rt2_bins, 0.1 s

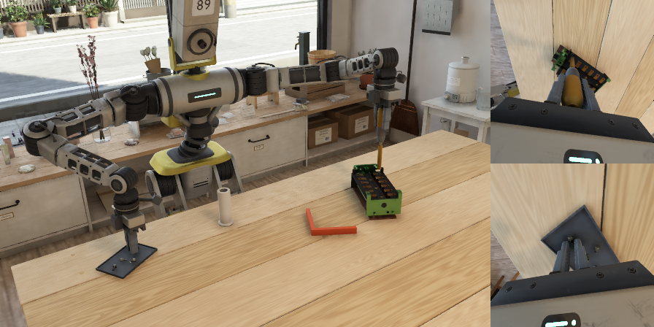R 334 -357 19, 1 -3 -100, 99 15 0, 11. L 436 463 246, 0 0 -100, 99 -10 0, 29. Base. Camera 1512 -602 760, -81 43 -40, 48 87 -5

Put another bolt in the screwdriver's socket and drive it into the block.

0 128 128 128 128 128 128 230 128 128 128 128 128 128 209 128 128 128
